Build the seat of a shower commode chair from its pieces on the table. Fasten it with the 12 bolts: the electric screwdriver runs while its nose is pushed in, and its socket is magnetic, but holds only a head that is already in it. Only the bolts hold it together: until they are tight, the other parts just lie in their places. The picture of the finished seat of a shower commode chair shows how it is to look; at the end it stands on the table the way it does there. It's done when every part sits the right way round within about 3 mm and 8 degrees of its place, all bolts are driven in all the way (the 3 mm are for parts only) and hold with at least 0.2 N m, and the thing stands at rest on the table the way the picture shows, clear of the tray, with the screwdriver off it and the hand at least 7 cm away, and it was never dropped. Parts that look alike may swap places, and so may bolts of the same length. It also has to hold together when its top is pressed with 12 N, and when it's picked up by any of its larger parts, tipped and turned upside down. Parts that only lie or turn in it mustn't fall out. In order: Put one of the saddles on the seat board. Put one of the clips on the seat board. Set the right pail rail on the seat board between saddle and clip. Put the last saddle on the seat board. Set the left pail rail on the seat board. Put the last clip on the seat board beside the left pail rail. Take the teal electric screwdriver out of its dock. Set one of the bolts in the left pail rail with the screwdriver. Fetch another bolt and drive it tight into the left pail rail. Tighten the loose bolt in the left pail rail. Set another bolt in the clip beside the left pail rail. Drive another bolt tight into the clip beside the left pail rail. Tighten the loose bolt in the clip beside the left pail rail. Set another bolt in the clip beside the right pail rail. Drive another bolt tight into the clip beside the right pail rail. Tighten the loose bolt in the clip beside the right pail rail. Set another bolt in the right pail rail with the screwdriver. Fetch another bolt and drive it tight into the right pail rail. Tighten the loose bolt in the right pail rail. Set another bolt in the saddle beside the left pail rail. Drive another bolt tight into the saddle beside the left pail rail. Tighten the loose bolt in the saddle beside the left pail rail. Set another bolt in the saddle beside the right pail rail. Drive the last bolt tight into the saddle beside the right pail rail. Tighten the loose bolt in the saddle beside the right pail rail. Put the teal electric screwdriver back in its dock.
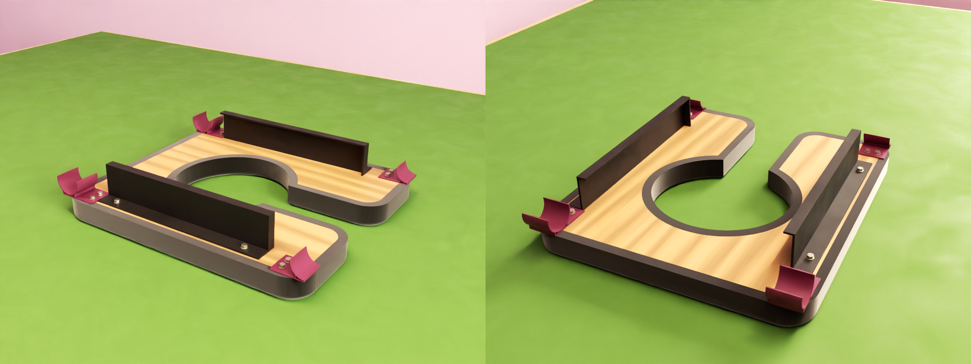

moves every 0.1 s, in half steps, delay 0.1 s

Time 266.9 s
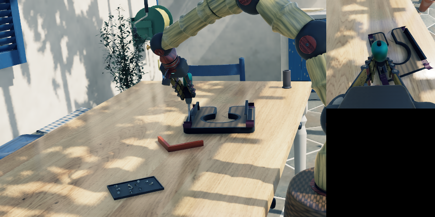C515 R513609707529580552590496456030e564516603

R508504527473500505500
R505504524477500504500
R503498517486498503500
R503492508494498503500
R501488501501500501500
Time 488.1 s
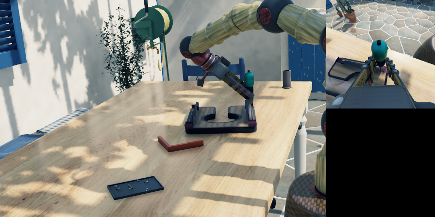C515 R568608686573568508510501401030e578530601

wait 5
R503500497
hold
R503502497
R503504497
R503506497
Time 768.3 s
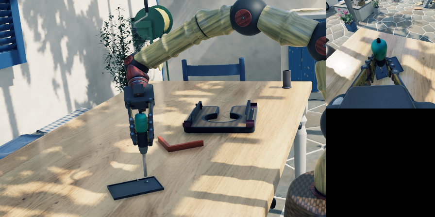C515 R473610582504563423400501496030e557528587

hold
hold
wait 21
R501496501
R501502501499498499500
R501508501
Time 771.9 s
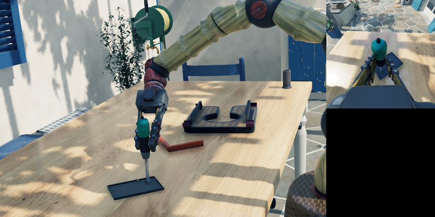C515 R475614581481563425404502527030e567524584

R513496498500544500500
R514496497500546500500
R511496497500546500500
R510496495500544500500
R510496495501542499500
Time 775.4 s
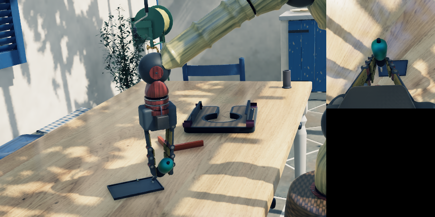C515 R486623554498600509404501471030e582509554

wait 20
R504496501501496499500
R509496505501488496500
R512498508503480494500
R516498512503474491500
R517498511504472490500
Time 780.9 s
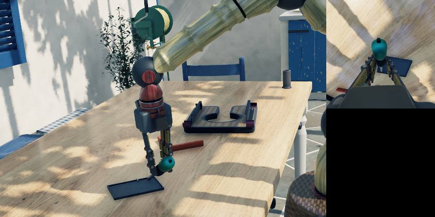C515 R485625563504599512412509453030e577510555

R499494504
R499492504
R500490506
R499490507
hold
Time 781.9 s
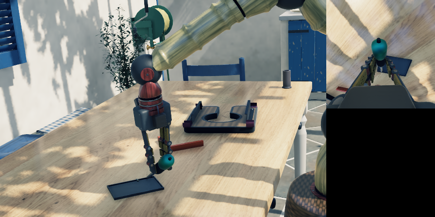C515 R485624563504599512413510453030e577510555

R488480483
R485486486
hold
hold
R503494500499500501500
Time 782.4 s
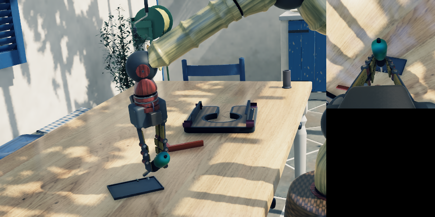C515 R482621560504599513413510452030e576510554

R501494501
R501496501
hold
hold
hold
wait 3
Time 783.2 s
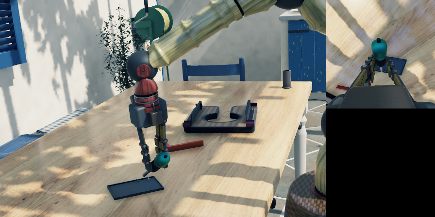C515 R482621560504599512413509452030e576510554

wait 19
R499490504497504497500
R493484507490508493500
R484476515480516489500
R478470523471522484500
R473464532463528481500
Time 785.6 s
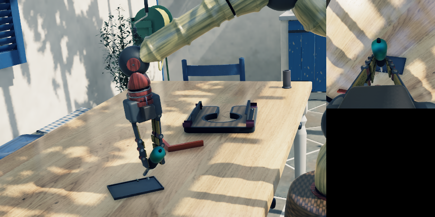C515 R479617562512599498409511461030e569511558

R472460539455530480500
R476462549450530483500
R484468559446530488500
R495474564445528495500
R502478565445526501500
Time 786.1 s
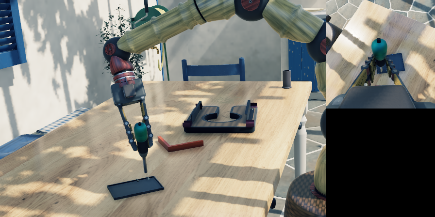C515 R473609575518585451402510481030e555518576

R509486558449522505500
R510496551458518504500
R510506534470512505500
R506510520482508505500
R504510507
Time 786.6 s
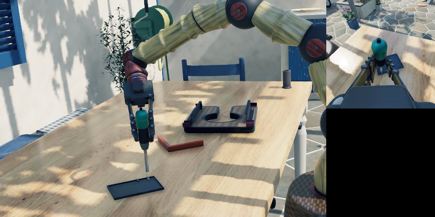C515 R474609587506564423400502494030e554524590

R501506501
hold
hold
R503496500
hold
hold
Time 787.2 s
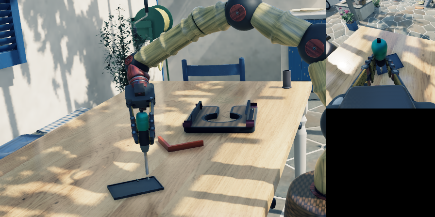C515 R474611587505564423400501494030e554525591

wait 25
R503500500
R503504500
R503508500
R501508501
R503506500
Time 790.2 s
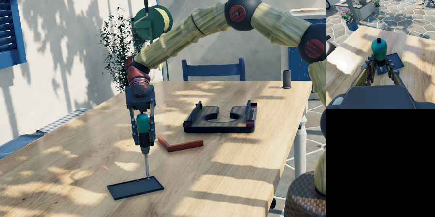C515 R474612587505564423400501494030e554526591

R503504500
R506500497
R505500494
R507498487500500500500
R508498483
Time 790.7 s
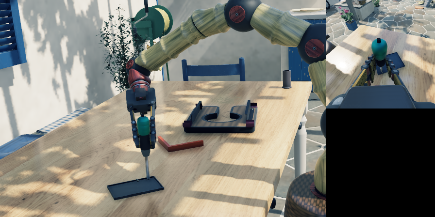C515 R475614587505564423400501494030e554526591

R508498483499508499500e510504493
R509498484499518499500
R511498483500524500500
R511498483500526500500
R508496488500520500500
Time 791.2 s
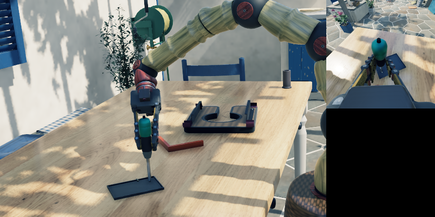C515 R476614582497563422400501505030e560523587

R505494494500510500500
R500488494503502497500
R498482490507498496500
R495482476521490492500
R493490455539480487500
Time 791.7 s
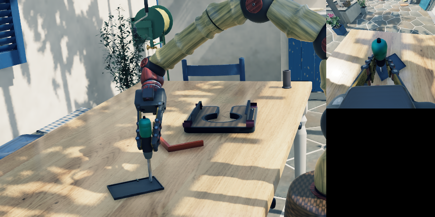C515 R476613580491565425401503514030e564520584

R491498439552474485500
R495504435558472491500
R505510439557472498500
R518512443555472505500
R529516448553470511500
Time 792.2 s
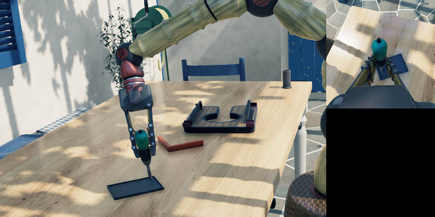C515 R475614565511592461401510495030e564514568

R538520453550468519500
R540524466543472521500
R536522476533476520500
R524514489519484512500
R511504497506492505500
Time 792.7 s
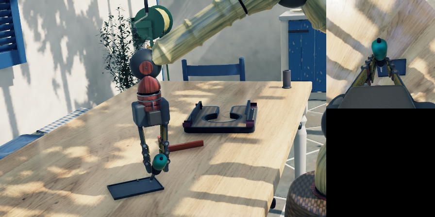C515 R484622553499600508404501471030e581509554

hold
hold
hold
hold
hold
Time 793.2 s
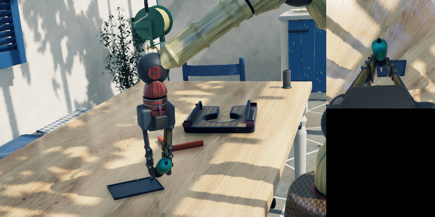C515 R485623553498600508405500469030e582509554

hold
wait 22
R501494501501498496500
R501496501505492488500
R499498501506486481500
R497500503508482474500
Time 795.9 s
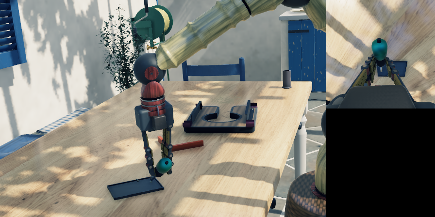C515 R485623554503599511406507466030e579509553

R497500503509480470500
R497500503509480470500
R497500503510480471500
R499500501509480473500
R501502499509480473500
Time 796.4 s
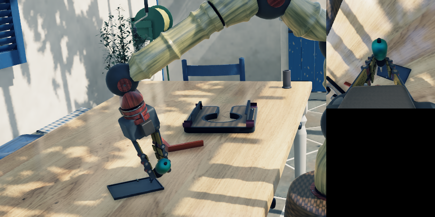C515 R483624554528593523421536450030e560516550

R503502500509480473500
R501502501509482473500
R500500500508484477500
R499500501507488484500
R500498506503494491500
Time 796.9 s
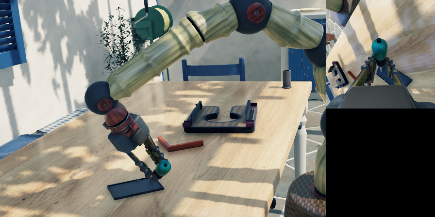C515 R483625554542584534439554443030e549522546

R500496508
R502496510
R502496507
R502496504
R500498503501500501500
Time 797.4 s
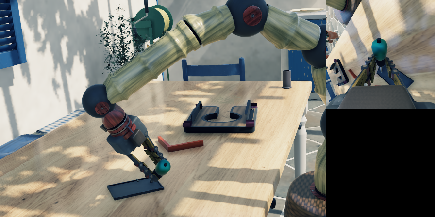C515 R483626556544583535441556442030e547524546

R500500506500502503500
R502498507496506510500
R503496508491512522500
R506494508487518532500
R507494510487522534500
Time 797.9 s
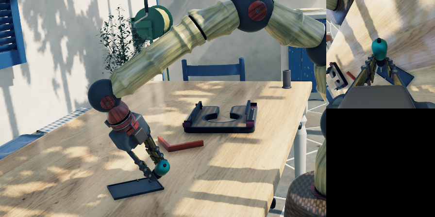C515 R482626557536588530431547445030e551521548

R505494510487524534500
R502494507488524533500
R502494507488520527500
R502496507493510516500
R500496508500500500500
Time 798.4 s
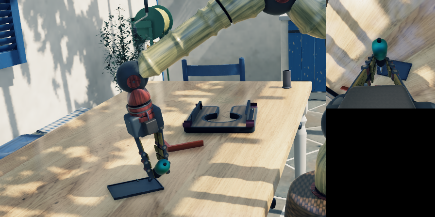C515 R483626559514598515412519457030e568513553

R496496504505488483500
R494496503509480470500
R496498504512476467500
R499498507510478469500
R499496507508480474500
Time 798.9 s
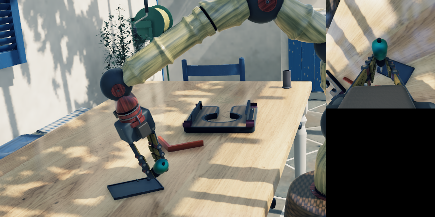C515 R481626560530592525424539447030e558517551

R500496508506486481500
R502496507
R503494506500498497500
R502490504
R500490506
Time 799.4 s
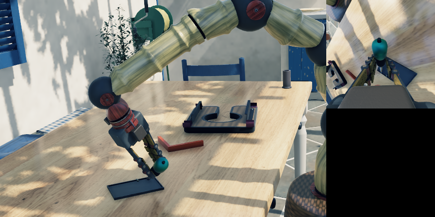C515 R481626562538587531434549443030e551521550

R499490504
R502492504
hold
R503494503
R503492500
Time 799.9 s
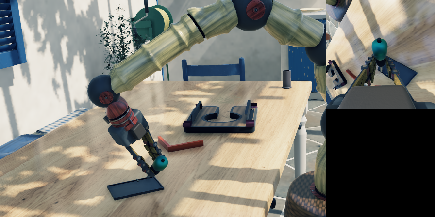C515 R481625562538588530434548442030e551521550

R505486494
R508478488
R508474483
R506474481
R507478484
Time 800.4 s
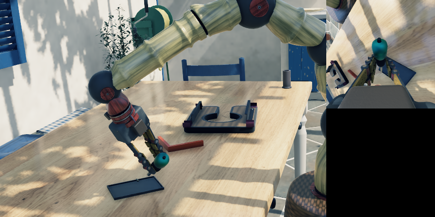C515 R482621559537587531434549443030e552519549

hold
hold
hold
hold
R503494500
hold
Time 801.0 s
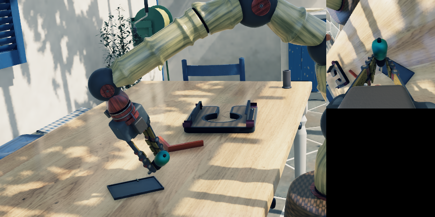C515 R482620558538587531434549443030e553518548

hold
hold
hold
hold
hold
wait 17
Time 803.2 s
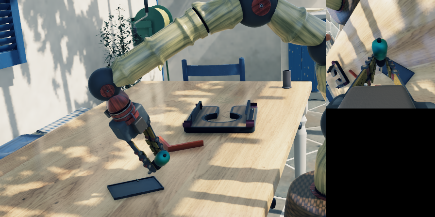C515 R483620558538587531434549443030e553518548

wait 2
R503488506499504501500
R500480511497512503500
R504466525492522506500
R507456542488532510500
R516448562485540513500
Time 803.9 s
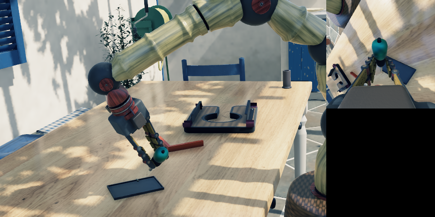C515 R482617560538589525428546448030e555517551

R524448577484544515500
R528454584484542515500
R530460588488542513500
R533464591491540513500
R536468594491540513500
